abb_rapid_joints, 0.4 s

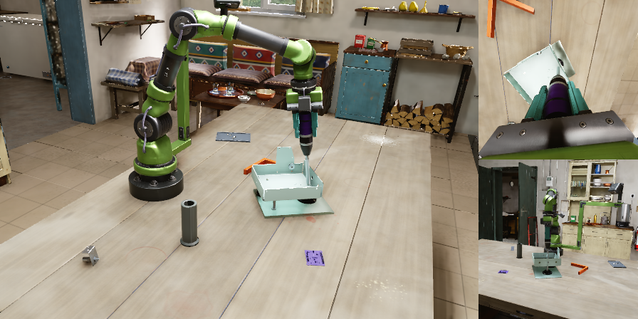R joints -3 16 16 90 -24 77 71, 430 128 991, 13 8 -99, 95 27 15, 37. Camera 668 -895 1361, -36 84 -41, 91 41 4
MoveAbsJ [-2.7,16.3,15.5,90.5,-24.0,77.4,70.8], vmax, fine, tool0;
g_MoveTo 37.5;

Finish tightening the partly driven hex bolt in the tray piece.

MoveAbsJ [-3.9,18.4,15.4,87.3,-26.3,80.3,71.0], vmax, fine, tool0;
g_MoveTo 0.0;
